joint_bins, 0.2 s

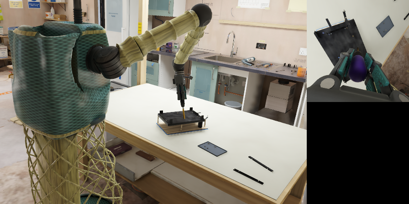R joints 123 29 32 108 110 66 -54, 672 -255 219, -15 -32 -94, -91 -32 25, 32. Torso joints 741. Base. Camera -808 -1197 800, 73 59 -34, 64 -77 4

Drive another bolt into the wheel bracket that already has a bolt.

132 141 128 135 123 119 123 0 128 128 128 128
